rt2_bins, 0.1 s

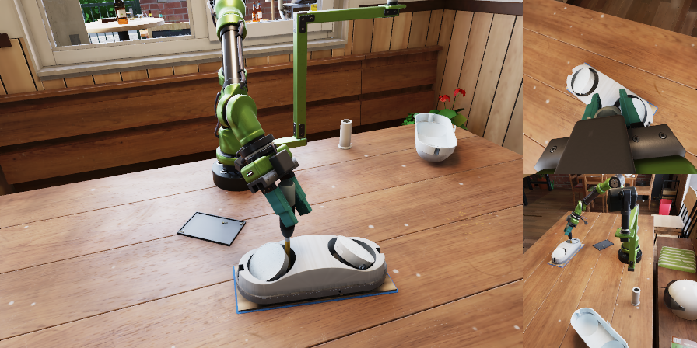R 463 3 168, 52 33 -79, 54 -84 0, 35. Camera 967 -203 556, -84 24 -49, 30 95 -5

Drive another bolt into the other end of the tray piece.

0 128 128 129 128 128 128 255
